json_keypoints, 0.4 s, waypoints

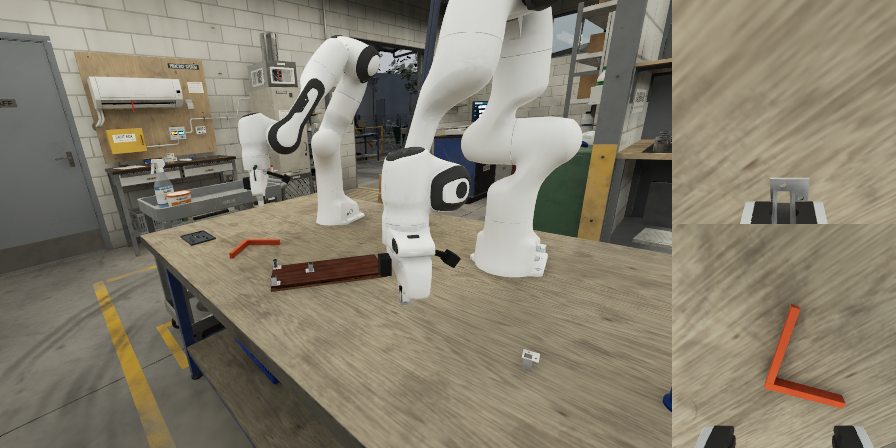R 400 -330 930, 0 -1 -100, 56 83 0, 55. L 444 312 828, 1 0 -100, 63 77 1, 12. Camera 923 667 1168, -62 -72 -30, -74 67 -7
{"right": {"points": [400.3, -329.8, 1049.8, 379.2, -361.8, 930.0, 421.3, -299.2, 929.6]}, "left": {"points": [442.7, 311.7, 948.2, 454.3, 324.1, 828.4, 433.8, 299.2, 828.1]}}

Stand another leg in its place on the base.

{"right": {"points": [400.0, -329.9, 1050.0, 379.1, -361.8, 930.1, 421.2, -299.1, 929.8]}, "left": {"points": [387.0, 228.7, 952.5, 400.9, 233.8, 832.6, 374.5, 222.1, 832.5]}}
